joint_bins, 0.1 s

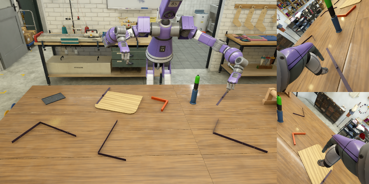R joints 55 70 -5 118 74 -84 16, 470 -330 1039, 0 0 -100, 97 26 0, 18, tips 15 24 124, 15 70 125, 7 43 74, -10 40 66. L joints 73 62 -46 62 102 -60 -57, 548 442 841, 0 0 -100, -77 64 1, 17, tips 15 -24 125, 15 -70 126, 6 -43 74, -10 -40 66. Torso joints 416. Base. Camera 1783 -303 1547, -86 4 -50, 4 100 2

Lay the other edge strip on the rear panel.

128 128 128 128 128 128 128 47 128 128 128 128 128 128 128 128 128 128 128 128 122 128 128 132 128 133 129 46 128 128 128 128 128 128 128 128 128 128 128 128 128 128 128 128
